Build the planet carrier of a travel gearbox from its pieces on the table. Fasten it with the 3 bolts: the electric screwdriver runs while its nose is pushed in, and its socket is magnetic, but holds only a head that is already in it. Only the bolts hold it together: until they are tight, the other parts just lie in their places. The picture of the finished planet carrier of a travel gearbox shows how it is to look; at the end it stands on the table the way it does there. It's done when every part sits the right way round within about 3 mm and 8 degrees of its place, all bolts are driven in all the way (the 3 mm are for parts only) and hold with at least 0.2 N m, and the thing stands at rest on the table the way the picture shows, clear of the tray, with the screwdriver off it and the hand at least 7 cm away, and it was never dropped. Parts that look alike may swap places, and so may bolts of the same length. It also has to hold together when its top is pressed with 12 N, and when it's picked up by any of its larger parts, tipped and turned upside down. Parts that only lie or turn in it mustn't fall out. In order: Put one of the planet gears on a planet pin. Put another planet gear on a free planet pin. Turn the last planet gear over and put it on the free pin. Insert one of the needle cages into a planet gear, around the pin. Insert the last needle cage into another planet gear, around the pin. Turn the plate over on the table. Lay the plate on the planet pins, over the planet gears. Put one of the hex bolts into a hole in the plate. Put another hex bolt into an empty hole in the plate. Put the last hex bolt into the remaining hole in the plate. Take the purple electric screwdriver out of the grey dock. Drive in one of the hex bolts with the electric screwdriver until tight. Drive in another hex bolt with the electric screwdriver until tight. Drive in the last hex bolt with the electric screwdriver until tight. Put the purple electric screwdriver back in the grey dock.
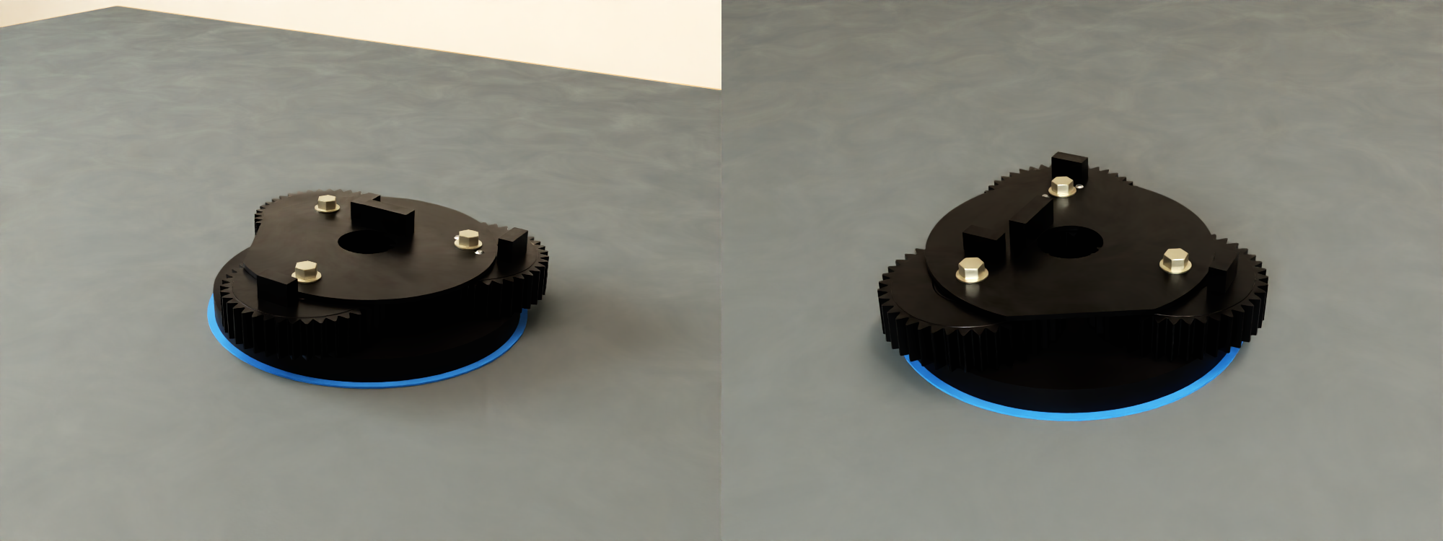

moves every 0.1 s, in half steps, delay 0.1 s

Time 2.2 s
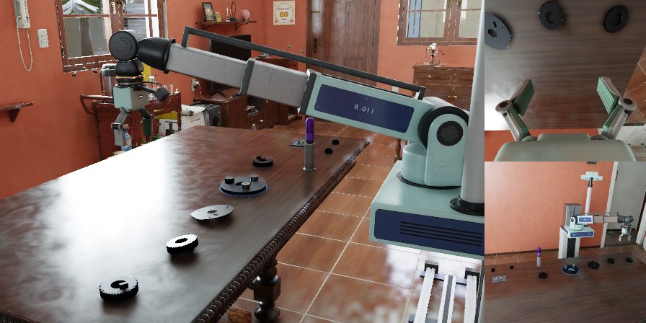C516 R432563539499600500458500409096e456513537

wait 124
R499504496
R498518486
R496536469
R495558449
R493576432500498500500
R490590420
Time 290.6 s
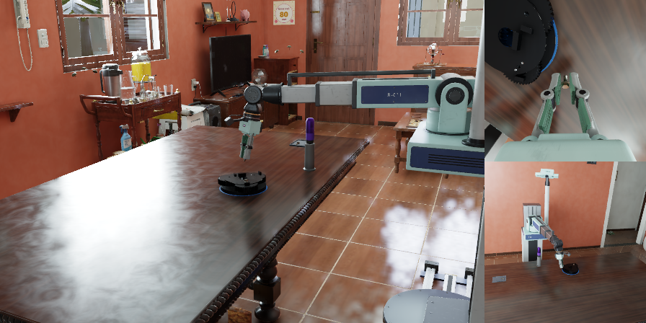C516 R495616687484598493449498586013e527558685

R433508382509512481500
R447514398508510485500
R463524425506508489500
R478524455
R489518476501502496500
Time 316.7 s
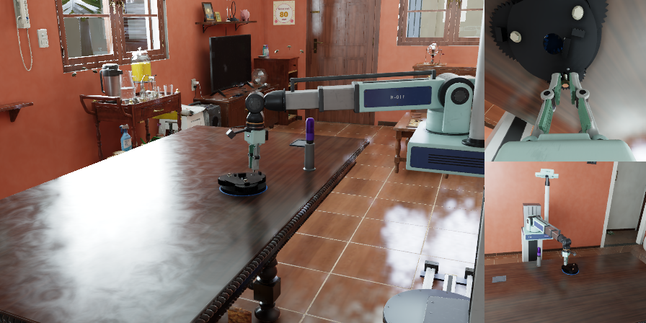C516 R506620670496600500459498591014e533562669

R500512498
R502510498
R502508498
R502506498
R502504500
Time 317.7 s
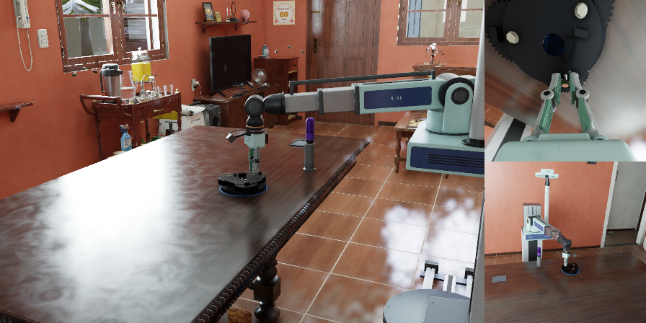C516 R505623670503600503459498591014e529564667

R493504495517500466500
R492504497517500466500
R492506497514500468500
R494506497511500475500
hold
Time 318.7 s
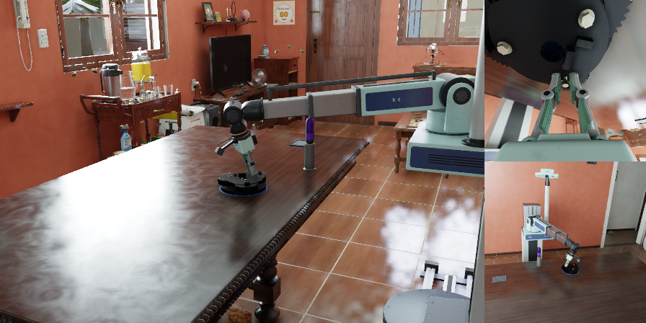C516 R504624669527595514458498591014e514567661

R500500500500500500514
R500500500500500500506
hold
hold
hold
hold
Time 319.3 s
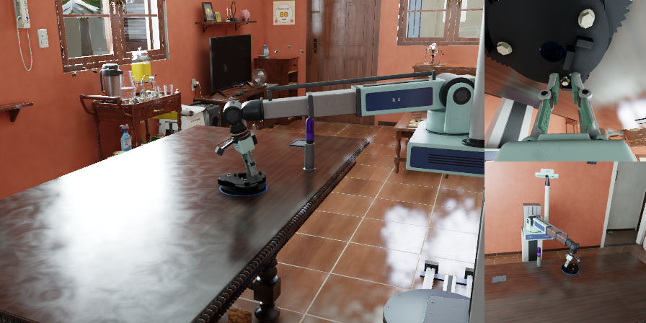C516 R504624669527595514458498591020e514567662

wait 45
R500484500
R502464500500500500503
R515442510500500502500
R531432526499498504508
R551428543497498508500
R567426557495498509505
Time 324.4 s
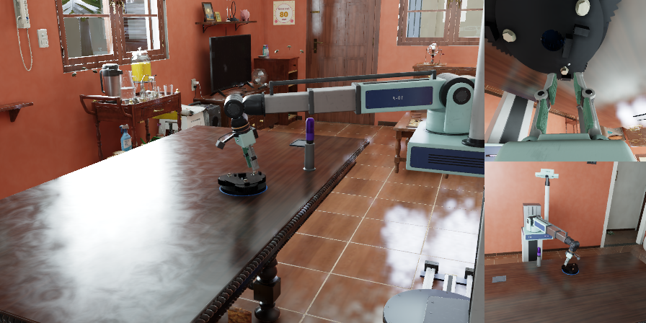C516 R506616671526595514458498591028e518559664

R580426565494498511500
R587426572494498511506
R593428575494498513500
R597428577494498513505
R603430576494498513500
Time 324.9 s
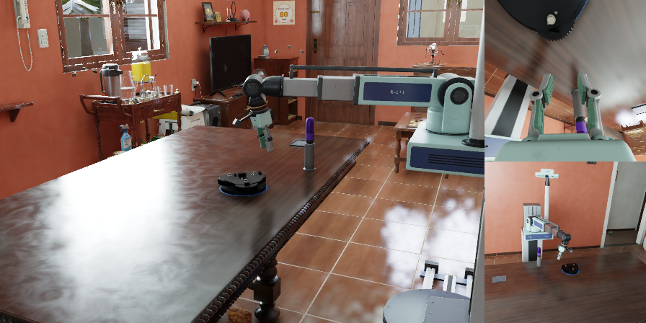C516 R523600685518598510457498590045e538546677

R605430574494498513505
R606430572494498513500
R602430572494498513505
R599434573494498513500
R597438575494498511505
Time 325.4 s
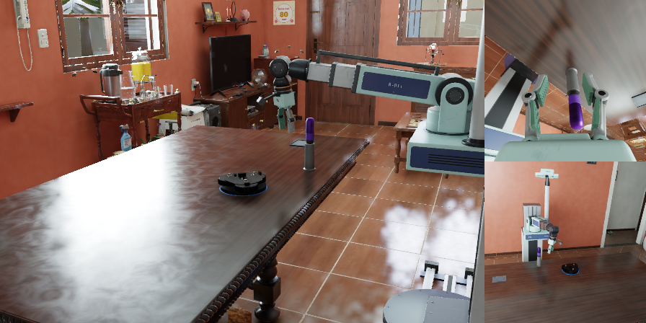C516 R541588698509599506456498590056e562534690

R595446573494498511500
R590456566494500511500
R574476554495500509500
R552498537
R529508522
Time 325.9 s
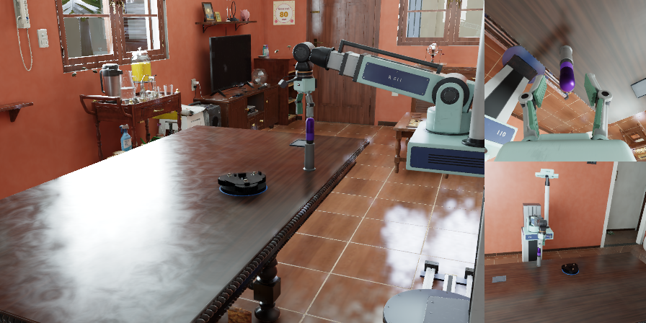C516 R558579711501600502456499590061e580528701

R515510512500500502500
hold
hold
hold
hold
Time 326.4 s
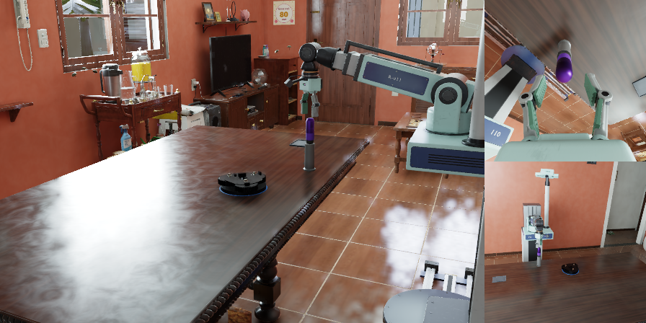C516 R561581713500600502456498590061e582530702

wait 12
R500502498500500500496
R502512498
R504526497500500500495
R504542499
R504554501
R502562500
R502564498
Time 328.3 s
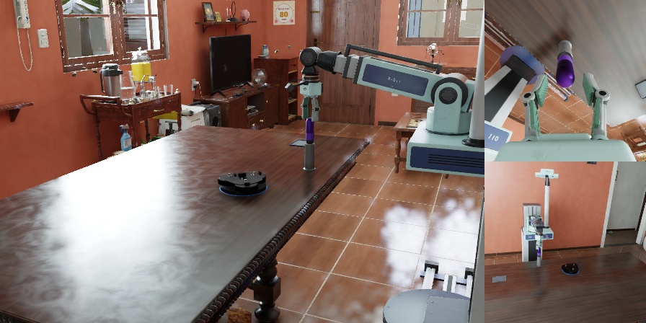C516 R561588713500600502456499590056e583536702

R502558498
R500548498
R500532500
hold
hold
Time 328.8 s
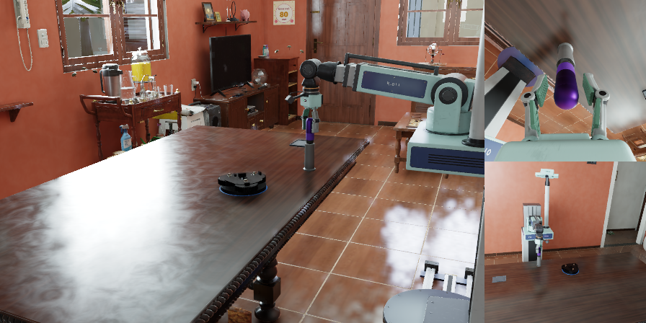C516 R561597713500600502456498590056e583543701

R502502500500500500460
R500500500500500500460
R500500500500500500460
R500500500500500500464
hold
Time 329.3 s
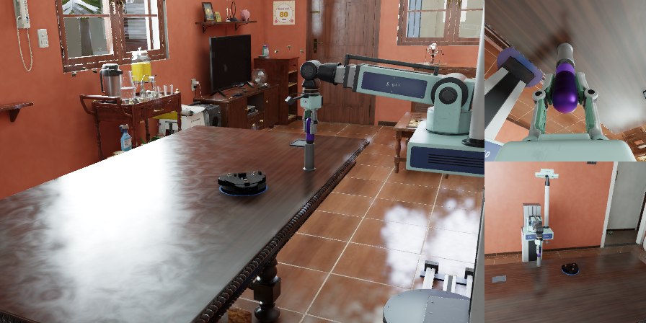C516 R561597713500600502456498590033e584543701

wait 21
R500500500
R500484500
R500462500
R500430500
R498400502
R498384502
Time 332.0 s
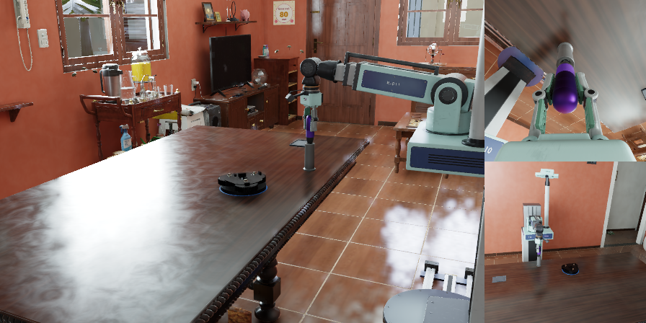C516 R561589713500600502456498590033e583536701

R498378500
R483386490
R463398477
R435424459
R407452443
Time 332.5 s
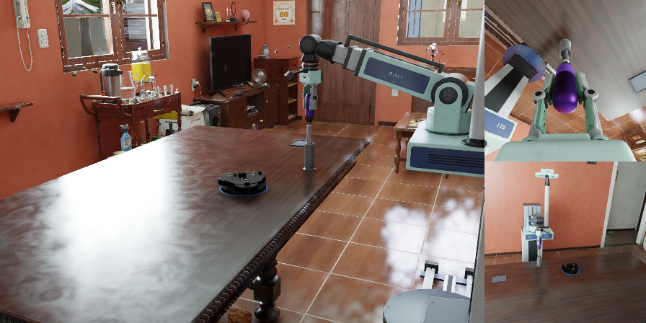C516 R557568710501600502456498590033e578519700

R392478433
R381494426
R377502423
R377506421
R375508421
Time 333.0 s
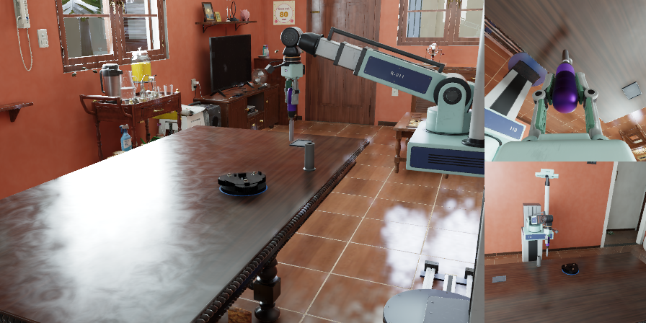C516 R538566698501600502456498590033e558517690

R373510423
R373506423
R373504421
R375504421
R377508423
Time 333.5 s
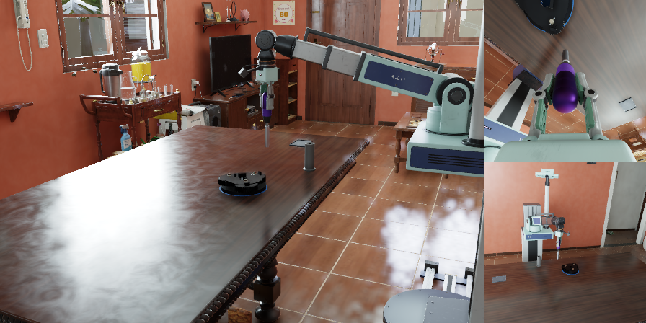C516 R511568682500600502456498590033e535517678

R378514428
R382524432
R397544440
R414562450
R442568466
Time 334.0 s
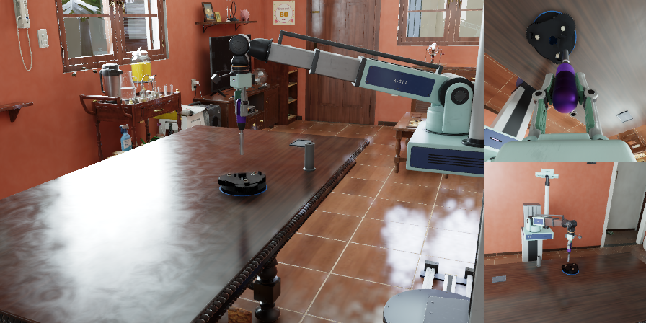C516 R490574670500600502456498590033e515522668

R466562479
R485542492
hold
hold
R500502500
